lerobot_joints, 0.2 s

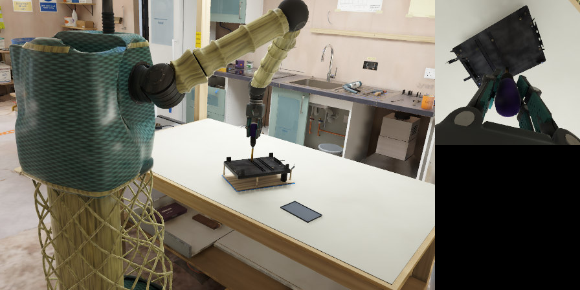R joints 138 44 15 117 109 45 38, 632 -365 225, 0 0 -100, -7 100 0, 32. Torso joints 740. Base. Camera -1062 -978 800, 85 40 -34, 44 -90 4
{"j1.pos": 137.8, "j2.pos": 44.4, "j3.pos": 14.9, "j4.pos": 117.1, "j5.pos": 109.5, "j6.pos": 45.2, "j7.pos": 38.4, "grip.pos": 29, "t1.pos": 740.5, "forward.pos": 0.0, "left.pos": 0.0, "turn_left.pos": 0.0}

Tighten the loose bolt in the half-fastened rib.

{"j1.pos": 137.6, "j2.pos": 44.6, "j3.pos": 14.9, "j4.pos": 117.0, "j5.pos": 109.4, "j6.pos": 45.0, "j7.pos": 38.2, "grip.pos": 0, "t1.pos": 740.3, "forward.pos": 0.0, "left.pos": 0.0, "turn_left.pos": 0.0}
